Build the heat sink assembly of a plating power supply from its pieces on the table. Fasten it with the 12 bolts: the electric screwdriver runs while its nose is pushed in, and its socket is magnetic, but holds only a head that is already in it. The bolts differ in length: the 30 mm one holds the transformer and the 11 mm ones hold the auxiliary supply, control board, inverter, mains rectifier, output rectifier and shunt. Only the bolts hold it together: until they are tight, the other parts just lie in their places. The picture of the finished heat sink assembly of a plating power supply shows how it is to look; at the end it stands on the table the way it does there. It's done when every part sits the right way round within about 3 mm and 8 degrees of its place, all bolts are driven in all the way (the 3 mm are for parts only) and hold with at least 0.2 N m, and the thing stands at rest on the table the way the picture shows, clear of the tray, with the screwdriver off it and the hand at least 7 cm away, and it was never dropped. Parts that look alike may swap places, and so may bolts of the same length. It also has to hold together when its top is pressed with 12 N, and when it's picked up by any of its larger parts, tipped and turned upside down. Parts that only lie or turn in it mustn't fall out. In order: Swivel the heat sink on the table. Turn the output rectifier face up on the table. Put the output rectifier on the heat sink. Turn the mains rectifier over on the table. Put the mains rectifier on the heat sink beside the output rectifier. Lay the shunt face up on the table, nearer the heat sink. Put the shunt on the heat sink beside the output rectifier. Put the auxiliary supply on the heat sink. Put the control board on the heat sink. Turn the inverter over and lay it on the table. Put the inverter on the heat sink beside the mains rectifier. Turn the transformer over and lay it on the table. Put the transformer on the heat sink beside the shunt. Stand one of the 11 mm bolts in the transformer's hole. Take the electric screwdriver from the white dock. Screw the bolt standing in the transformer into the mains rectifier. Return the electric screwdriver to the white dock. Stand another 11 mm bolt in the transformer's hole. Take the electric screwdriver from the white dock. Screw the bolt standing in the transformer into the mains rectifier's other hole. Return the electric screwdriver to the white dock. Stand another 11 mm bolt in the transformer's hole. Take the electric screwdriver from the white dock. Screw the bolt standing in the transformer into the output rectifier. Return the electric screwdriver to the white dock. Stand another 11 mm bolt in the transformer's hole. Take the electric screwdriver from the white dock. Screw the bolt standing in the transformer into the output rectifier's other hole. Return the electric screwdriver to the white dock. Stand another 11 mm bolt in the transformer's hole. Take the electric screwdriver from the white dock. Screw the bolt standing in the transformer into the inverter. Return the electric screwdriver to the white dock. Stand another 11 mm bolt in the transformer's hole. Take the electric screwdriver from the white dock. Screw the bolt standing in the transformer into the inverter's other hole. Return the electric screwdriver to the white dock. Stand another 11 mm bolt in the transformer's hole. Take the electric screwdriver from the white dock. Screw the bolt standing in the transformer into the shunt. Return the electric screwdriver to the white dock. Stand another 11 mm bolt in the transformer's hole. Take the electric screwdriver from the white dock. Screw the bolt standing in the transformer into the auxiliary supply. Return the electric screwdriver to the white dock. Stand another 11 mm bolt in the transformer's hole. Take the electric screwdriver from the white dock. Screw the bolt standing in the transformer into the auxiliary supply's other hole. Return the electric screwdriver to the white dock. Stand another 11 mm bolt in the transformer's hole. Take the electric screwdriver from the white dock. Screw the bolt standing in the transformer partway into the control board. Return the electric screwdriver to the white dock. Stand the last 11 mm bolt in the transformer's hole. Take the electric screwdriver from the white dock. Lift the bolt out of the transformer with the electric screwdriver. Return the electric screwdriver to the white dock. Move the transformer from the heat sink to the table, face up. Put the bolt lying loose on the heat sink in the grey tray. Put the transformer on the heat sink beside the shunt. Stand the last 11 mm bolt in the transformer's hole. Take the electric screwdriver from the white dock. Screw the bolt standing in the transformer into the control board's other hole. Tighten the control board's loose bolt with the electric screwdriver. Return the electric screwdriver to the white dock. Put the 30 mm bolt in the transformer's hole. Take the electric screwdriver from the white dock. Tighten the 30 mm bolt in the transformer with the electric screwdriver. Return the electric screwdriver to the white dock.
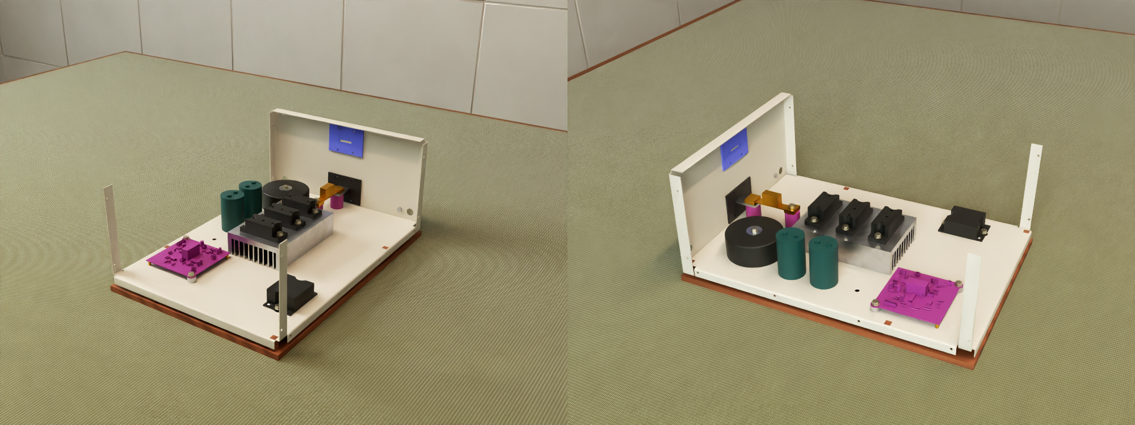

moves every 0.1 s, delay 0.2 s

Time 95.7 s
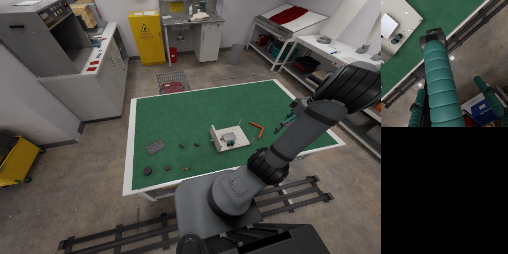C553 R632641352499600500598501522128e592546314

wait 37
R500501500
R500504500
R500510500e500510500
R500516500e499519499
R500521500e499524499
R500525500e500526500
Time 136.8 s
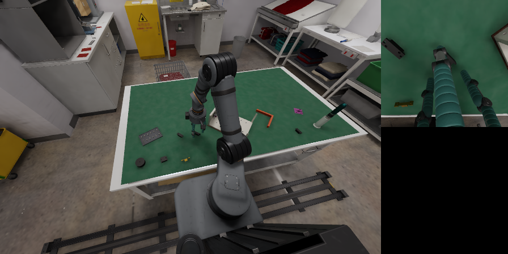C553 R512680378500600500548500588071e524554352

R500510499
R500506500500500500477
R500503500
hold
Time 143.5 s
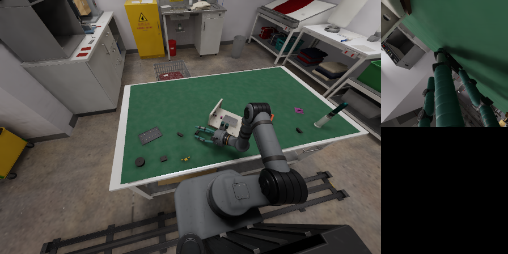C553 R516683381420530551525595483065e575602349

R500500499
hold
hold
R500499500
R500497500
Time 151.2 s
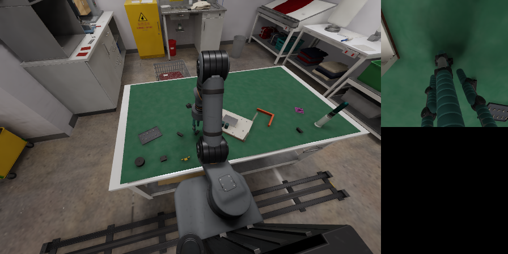C553 R516675381500600500507500400052e519551350

hold
hold
hold
hold
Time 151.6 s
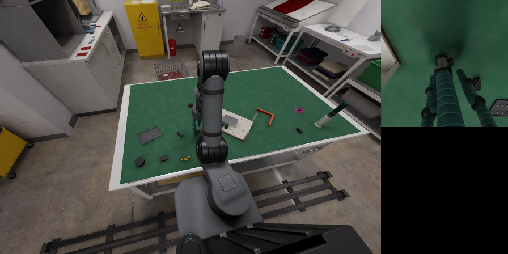C553 R517675380500600500495500400052e519551349

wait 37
R500503500
R500507500
R500512499
R500516499
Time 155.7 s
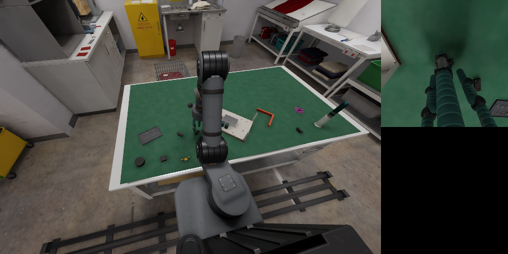C553 R517676380500600500495500400052e519551350

R500515500
R501513500
R501509500
R500505500501500500476
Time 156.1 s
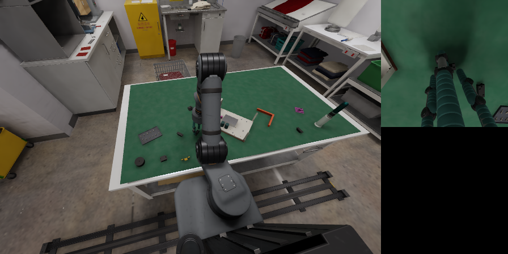C553 R517682380500600499495499400052e518555354

R500502500
R500501500
R500501500
hold
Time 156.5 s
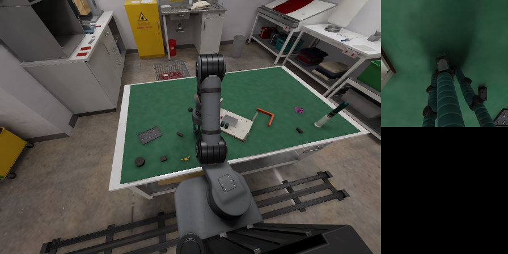C553 R517684380500600500495500400040e518556356

hold
hold
hold
R500501500500500500504
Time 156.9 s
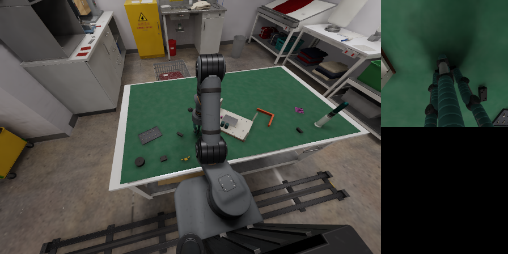C553 R517684380500600500495500400035e518556356

hold
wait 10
R500499500
R500496500
R502489501
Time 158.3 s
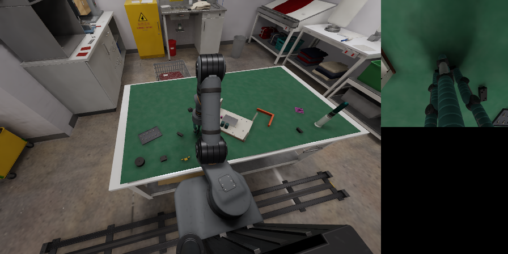C553 R517684380500600500495500400035e518556356

R506480502
R512471506
R518464509499500500500
R522459511
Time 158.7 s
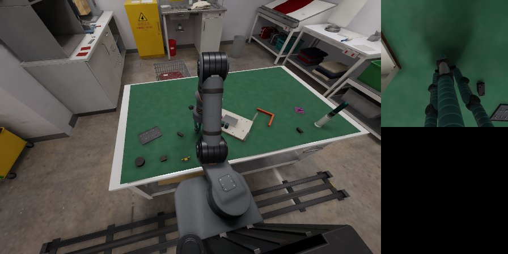C553 R519678381500600501495501400035e520553353

R524458513
R526459514
R529462514
R533470516
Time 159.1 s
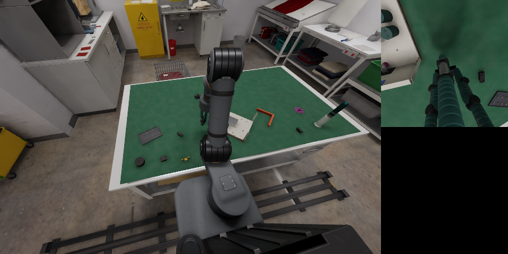C553 R528660386500600500495500400035e526547343

R537480518
R541491520
R543502521
R542511521
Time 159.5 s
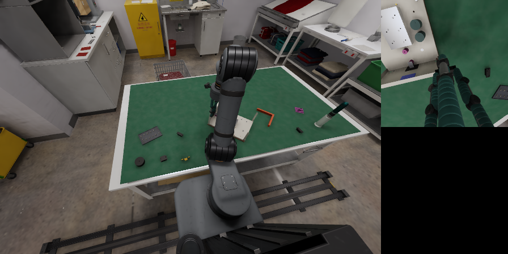C553 R543648393499600500495500400035e535545342

R540520520
R536527517
R532532515
R526532513
